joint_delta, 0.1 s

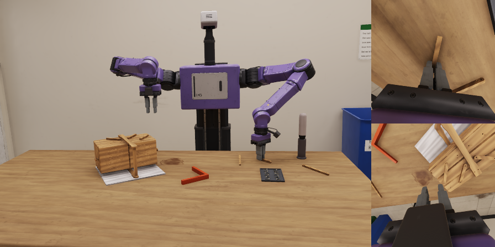R joints 130 59 61 111 -35 -108 81, 461 -260 1042, 0 0 -100, 0 -100 0, 24. L joints 116 58 30 126 -86 -60 -55, 365 262 777, 0 -1 -100, 69 -72 0, 9. Torso joints 733. Base. Camera 2032 111 1324, -97 -13 -21, -12 99 -4

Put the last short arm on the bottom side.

R498500504499501505493500 L504501499504502497502491 B500500500
